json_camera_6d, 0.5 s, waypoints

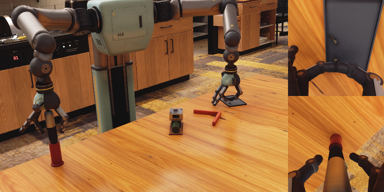R -335 121 1331, 7 94 32, -99 4 11, 55, tips 0 -37 145, 23 102 130, 0 36 147, -23 102 129. L 436 25 1852, 6 95 32, 99 -11 12, 0, tips 0 8 129, 23 -82 143, 0 -5 129, -23 -90 139. Base. Camera 660, -6 -95 -32
{"right": {"position": [-0.335, 0.121, 1.331], "rotation": [-0.092, 0.330, -0.940, -0.993, 0.036, 0.110], "gripper": 0.055, "thumb": [0.000, -0.037, 0.145], "index": [0.023, 0.102, 0.130], "middle": [0.000, 0.036, 0.147], "ring": [-0.023, 0.102, 0.129]}, "left": {"position": [0.436, 0.025, 1.852], "rotation": [-0.151, -0.309, 0.939, 0.987, -0.105, 0.124], "gripper": 0.000, "thumb": [0.000, 0.008, 0.129], "index": [0.023, -0.082, 0.143], "middle": [0.000, -0.005, 0.129], "ring": [-0.023, -0.090, 0.139]}, "base": [0.000, 0.000, 0.000]}

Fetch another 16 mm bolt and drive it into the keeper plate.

{"right": {"position": [-0.335, 0.129, 1.331], "rotation": [-0.091, 0.336, -0.938, -0.992, 0.047, 0.113], "gripper": 0.056, "thumb": [0.000, -0.038, 0.145], "index": [0.023, 0.102, 0.130], "middle": [0.000, 0.036, 0.147], "ring": [-0.023, 0.103, 0.128]}, "left": {"position": [0.436, 0.025, 1.852], "rotation": [-0.151, -0.308, 0.939, 0.987, -0.104, 0.124], "gripper": 0.000, "thumb": [0.000, 0.006, 0.126], "index": [0.023, -0.083, 0.142], "middle": [0.000, -0.002, 0.128], "ring": [-0.023, -0.091, 0.139]}, "base": [0.000, 0.000, 0.000]}
